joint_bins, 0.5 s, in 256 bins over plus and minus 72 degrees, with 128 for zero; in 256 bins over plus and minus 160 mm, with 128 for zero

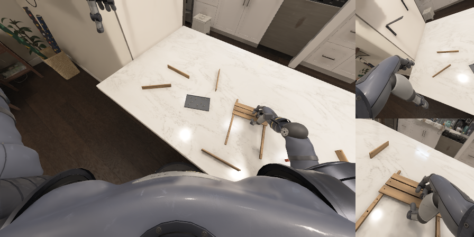R joints -29 33 24 118 39 -49 29, 415 -414 24, 27 28 -92, 89 -43 14, 17, tips 17 24 107, 17 69 108, 7 44 74, -10 40 66, -22 39 59. L joints 97 41 -52 109 74 -112 59, 500 177 449, 0 -3 -100, -100 -1 0, 96, tips 15 12 123, 21 -106 124, 4 -106 125, -13 -107 122, -28 -104 102. Torso joints 665. Base. Camera 113 -2 597, 47 -1 -88, -2 -100 0

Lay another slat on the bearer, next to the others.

127 129 129 130 128 127 129 45 128 128 128 128 128 128 128 128 128 128 128 128 128 128 128 97 115 129 109 96 154 121 255 128 128 128 128 128 128 128 128 128 128 128 128 128 128 128 123 128 128 128
